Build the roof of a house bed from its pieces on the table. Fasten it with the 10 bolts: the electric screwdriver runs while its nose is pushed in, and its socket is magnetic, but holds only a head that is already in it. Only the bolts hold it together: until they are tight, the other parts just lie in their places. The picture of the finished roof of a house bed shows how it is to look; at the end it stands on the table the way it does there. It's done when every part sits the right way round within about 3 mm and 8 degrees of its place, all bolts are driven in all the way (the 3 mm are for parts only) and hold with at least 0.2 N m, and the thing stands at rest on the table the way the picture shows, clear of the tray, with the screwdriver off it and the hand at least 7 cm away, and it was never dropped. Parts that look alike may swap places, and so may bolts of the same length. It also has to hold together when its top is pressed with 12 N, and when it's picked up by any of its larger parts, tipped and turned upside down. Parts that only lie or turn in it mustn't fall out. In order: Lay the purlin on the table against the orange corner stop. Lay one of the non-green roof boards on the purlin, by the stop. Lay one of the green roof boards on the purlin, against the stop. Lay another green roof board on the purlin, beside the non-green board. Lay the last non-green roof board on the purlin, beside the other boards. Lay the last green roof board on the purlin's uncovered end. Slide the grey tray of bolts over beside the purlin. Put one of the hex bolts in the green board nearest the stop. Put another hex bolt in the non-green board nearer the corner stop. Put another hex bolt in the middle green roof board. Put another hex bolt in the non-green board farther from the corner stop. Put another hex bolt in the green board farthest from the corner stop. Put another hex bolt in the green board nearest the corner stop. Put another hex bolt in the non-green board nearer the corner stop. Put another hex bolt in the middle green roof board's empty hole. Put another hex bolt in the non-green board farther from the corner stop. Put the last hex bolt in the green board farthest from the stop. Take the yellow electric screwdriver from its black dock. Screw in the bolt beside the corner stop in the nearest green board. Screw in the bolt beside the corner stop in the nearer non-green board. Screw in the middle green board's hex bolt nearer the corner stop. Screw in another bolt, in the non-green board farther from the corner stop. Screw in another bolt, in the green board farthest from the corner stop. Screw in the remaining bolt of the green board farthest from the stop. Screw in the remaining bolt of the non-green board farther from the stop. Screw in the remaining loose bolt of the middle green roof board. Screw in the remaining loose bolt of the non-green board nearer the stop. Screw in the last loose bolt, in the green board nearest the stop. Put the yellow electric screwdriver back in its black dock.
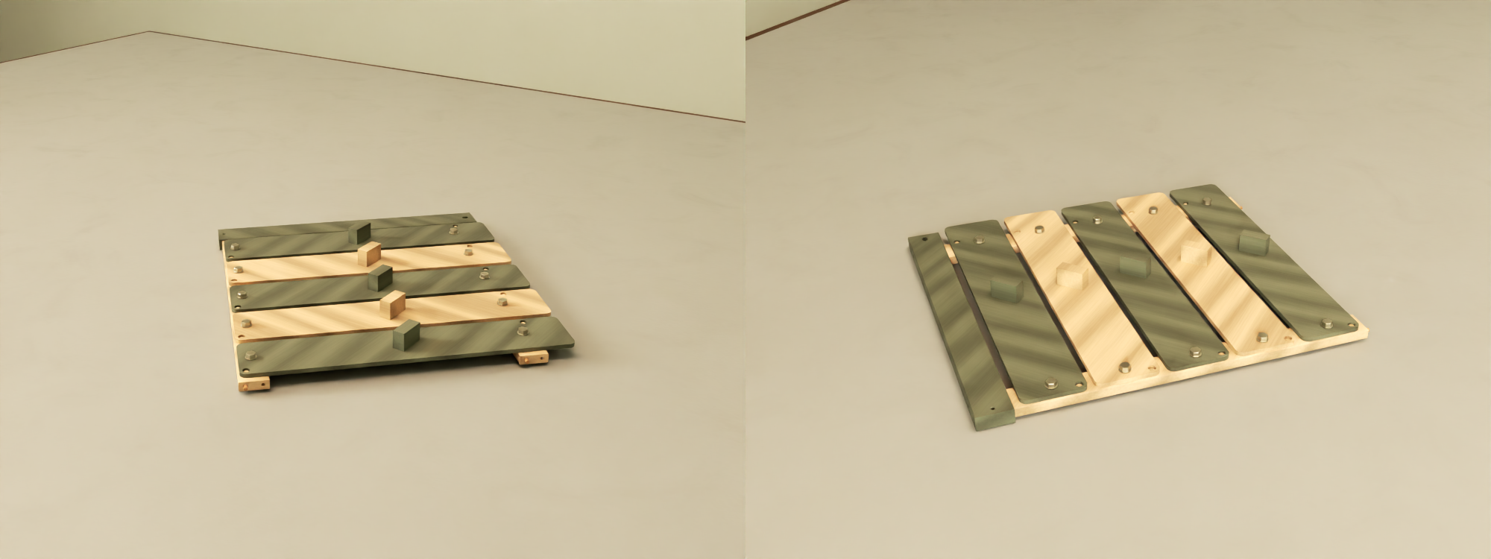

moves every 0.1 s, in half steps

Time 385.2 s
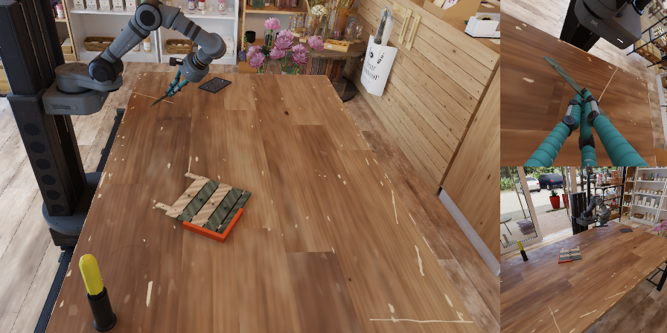C537 R431676600440576525432435534007e421597589

B501448499
B501442500
B502438500
B502436499
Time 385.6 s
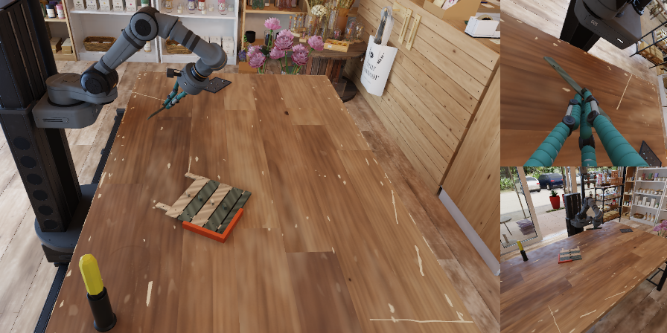C537 R434676574440576525432435534007e423597564

B501433499
B501433500
B502433500
B502436499
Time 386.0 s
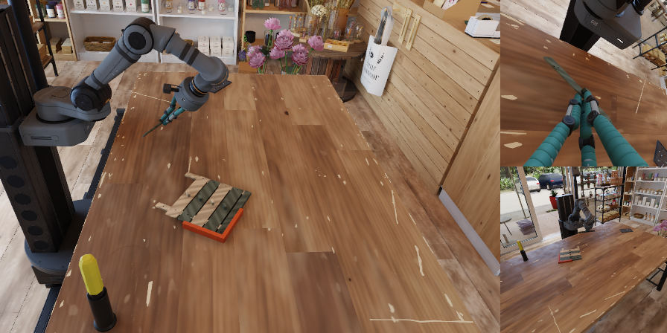C537 R436676544440576525432435534007e426597534

B502440499
B501445500
B501451500
B502457500
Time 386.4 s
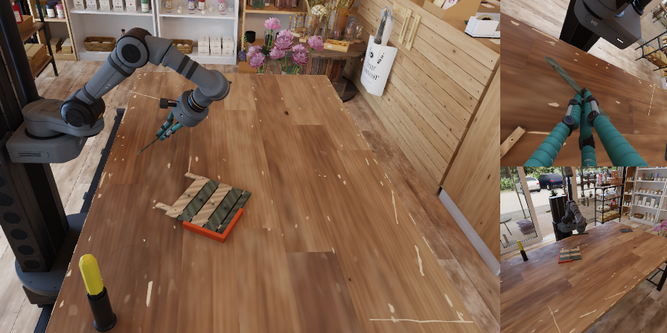C537 R438676520441576525432435534007e428597509

B501465500
B500474500
B500483500
B500493500
